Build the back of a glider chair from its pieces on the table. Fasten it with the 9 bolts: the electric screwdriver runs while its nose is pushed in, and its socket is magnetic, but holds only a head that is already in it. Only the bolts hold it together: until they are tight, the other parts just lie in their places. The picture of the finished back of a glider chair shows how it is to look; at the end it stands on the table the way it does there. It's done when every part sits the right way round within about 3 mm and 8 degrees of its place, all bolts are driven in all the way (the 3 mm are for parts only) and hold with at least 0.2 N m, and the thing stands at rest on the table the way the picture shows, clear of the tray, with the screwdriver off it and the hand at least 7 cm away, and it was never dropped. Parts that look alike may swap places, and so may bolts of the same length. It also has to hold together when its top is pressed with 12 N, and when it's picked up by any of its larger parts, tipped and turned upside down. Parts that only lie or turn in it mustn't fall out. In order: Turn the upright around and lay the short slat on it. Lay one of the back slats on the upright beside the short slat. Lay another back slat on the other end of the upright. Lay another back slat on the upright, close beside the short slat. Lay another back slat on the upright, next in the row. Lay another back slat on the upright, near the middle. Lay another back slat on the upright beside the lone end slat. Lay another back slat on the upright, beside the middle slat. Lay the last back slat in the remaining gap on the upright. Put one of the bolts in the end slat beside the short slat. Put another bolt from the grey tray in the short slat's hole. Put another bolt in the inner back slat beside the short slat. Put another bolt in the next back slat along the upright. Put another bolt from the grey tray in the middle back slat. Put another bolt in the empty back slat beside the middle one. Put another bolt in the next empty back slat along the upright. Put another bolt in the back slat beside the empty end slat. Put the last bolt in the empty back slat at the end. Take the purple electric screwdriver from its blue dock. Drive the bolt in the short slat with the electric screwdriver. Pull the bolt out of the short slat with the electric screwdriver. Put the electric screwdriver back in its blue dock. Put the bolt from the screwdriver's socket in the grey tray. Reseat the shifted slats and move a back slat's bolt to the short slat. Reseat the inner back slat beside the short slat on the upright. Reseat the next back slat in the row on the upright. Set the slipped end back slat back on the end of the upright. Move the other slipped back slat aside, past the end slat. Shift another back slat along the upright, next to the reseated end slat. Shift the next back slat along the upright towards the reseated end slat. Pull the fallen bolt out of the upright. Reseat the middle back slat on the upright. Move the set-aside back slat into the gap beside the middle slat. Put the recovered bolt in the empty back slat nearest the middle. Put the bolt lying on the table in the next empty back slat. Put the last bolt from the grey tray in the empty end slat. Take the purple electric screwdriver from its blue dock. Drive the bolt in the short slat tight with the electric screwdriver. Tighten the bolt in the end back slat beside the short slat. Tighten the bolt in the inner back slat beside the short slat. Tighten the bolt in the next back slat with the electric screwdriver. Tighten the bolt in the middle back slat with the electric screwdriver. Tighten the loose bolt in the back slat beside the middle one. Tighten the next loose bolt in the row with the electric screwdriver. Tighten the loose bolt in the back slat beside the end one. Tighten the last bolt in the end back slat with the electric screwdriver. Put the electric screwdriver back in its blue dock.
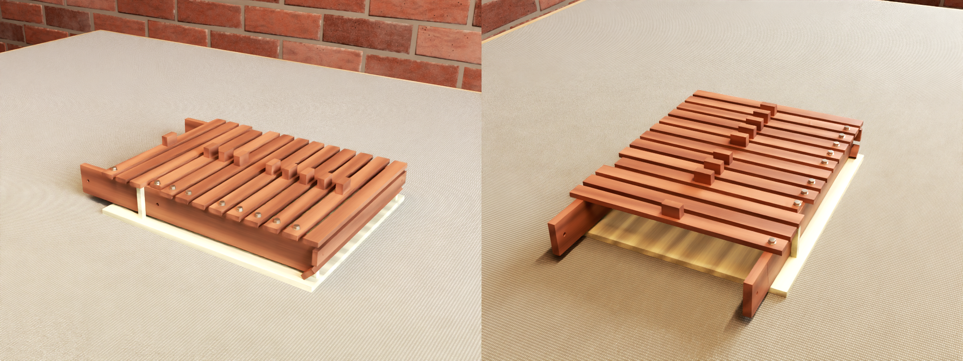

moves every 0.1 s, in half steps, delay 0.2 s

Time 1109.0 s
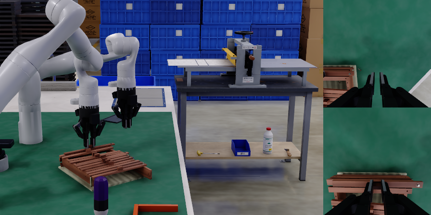C514 R431649702496600500581503558017e424522640 L465638732499600499581502558011e450568809

hold
hold
hold
hold
hold
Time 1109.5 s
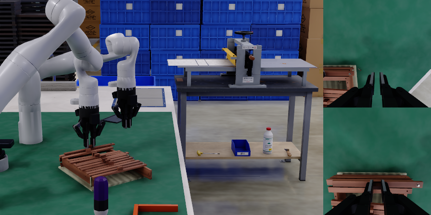C514 R431649702496600500581503558017e424522640 L465638732499600499581502558011e450568809

hold
hold
hold
hold
hold
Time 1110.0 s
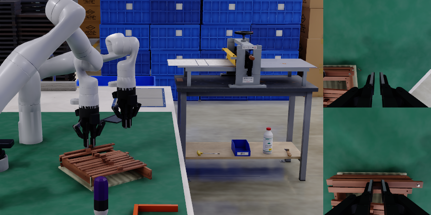C514 R431649702496600500581503558017e424522640 L465638732499600499581502558011e450568809

hold
hold
hold
hold
hold
